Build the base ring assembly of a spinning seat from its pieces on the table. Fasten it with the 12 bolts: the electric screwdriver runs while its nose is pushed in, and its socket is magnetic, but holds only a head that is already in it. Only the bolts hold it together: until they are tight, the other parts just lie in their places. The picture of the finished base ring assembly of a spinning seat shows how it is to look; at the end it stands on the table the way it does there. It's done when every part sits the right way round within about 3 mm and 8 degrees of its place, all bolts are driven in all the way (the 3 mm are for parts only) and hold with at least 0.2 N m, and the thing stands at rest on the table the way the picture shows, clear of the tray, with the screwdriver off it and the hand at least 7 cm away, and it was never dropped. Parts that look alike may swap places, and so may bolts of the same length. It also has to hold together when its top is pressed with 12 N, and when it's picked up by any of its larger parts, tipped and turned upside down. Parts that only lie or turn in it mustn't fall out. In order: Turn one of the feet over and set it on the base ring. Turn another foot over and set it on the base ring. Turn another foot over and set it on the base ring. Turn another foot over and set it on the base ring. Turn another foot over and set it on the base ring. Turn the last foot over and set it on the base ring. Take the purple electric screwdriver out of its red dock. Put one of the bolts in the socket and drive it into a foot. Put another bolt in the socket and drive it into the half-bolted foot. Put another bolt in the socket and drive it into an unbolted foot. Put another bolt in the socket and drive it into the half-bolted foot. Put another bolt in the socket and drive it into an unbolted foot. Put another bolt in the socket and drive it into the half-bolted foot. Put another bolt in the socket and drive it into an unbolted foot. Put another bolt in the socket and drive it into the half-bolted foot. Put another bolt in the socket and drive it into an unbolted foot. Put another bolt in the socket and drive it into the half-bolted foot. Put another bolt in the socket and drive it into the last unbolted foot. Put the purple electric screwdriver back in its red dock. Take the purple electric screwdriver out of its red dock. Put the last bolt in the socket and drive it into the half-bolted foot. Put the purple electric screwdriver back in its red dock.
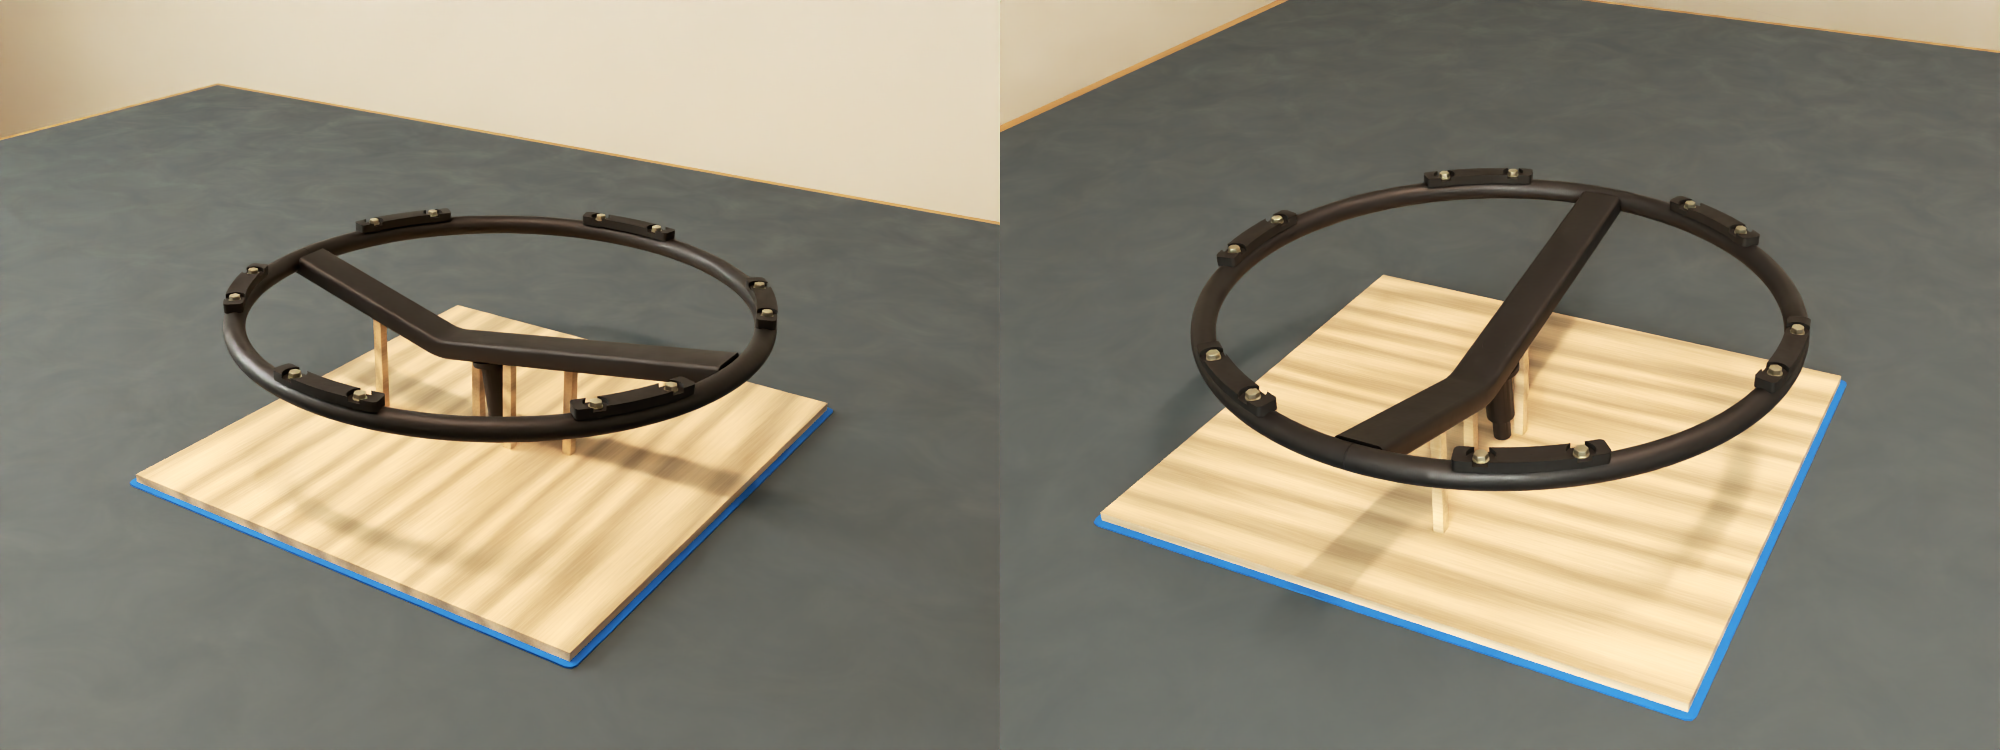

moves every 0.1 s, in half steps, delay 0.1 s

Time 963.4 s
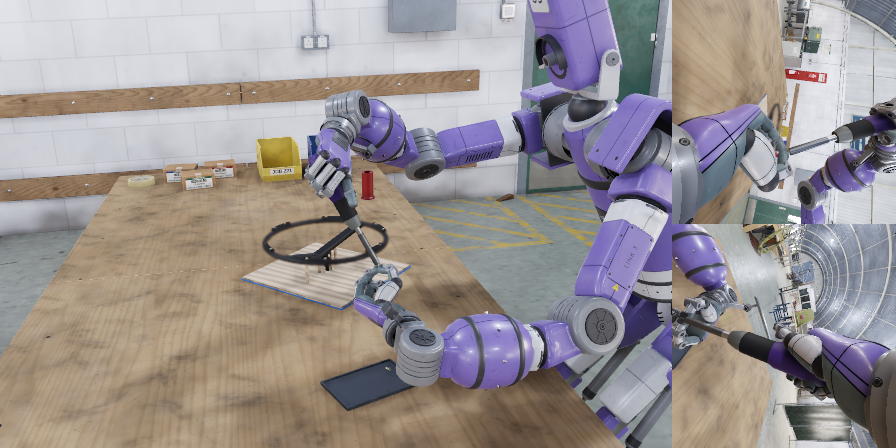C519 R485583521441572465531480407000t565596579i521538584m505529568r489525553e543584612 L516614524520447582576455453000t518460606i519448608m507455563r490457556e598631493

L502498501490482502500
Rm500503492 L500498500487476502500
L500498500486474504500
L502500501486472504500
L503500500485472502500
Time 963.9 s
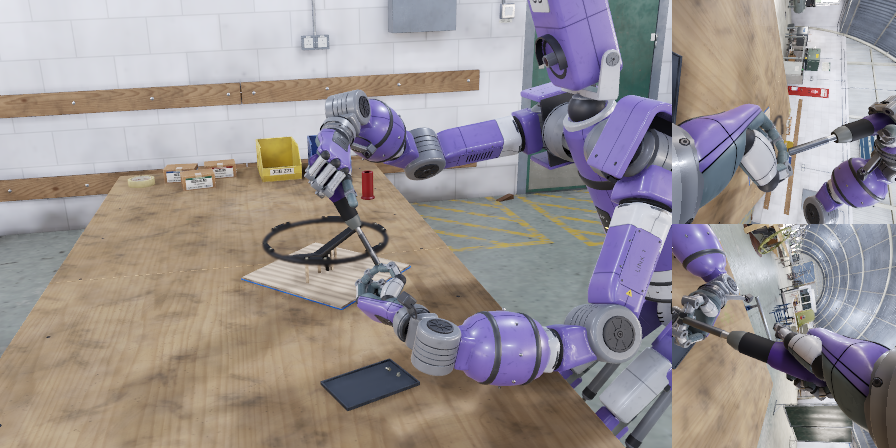C519 R485583521441572465532480407000t565595579i521538584m505529567r488525553e543584612 L516614525506456590584454472000t518460606i519448608m507455563r490457556e608635492

L501500498487478502500
L500500500493484502500
L500500500496490502500
hold
L500500500500500500500
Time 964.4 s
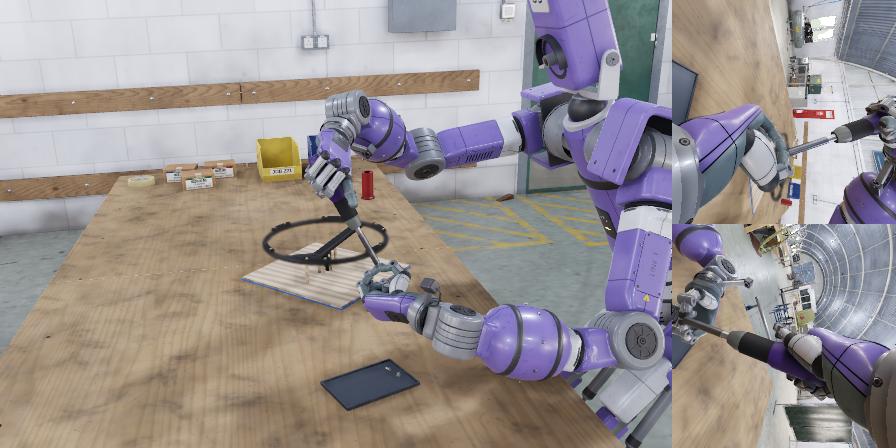C519 R486583521441572465532480407000t565595579i521538584m505529567r488525553e543584612 L515615525492463593588454489000t518460606i519448608m507455563r490457556e614637491

hold
hold
hold
hold
L500498500498506499500
L500496500497514500500
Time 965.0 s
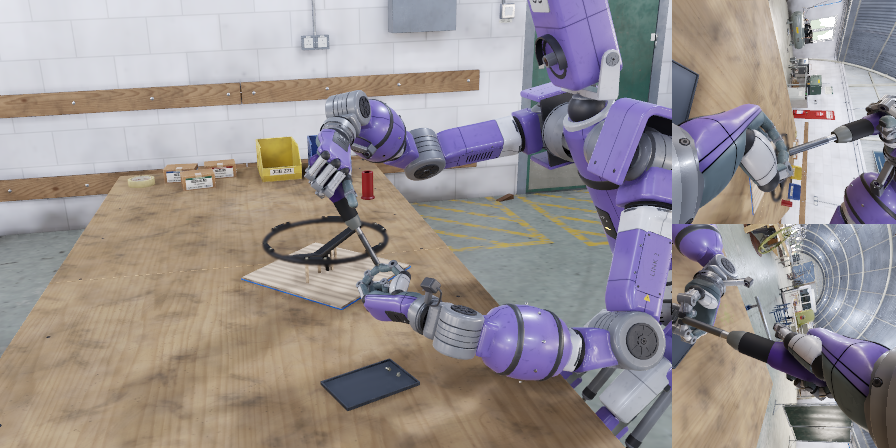C519 R486583521440572465532480407000t565595579i521538584m505529567r488525553e543584612 L515615525493463593588454488000t518460606i519448608m507455563r490457556e614637491

L498496499492518501500
R500500500 L498496499486518504500
L498496499483516504500
L498498499480514504500
L500498497480512504500
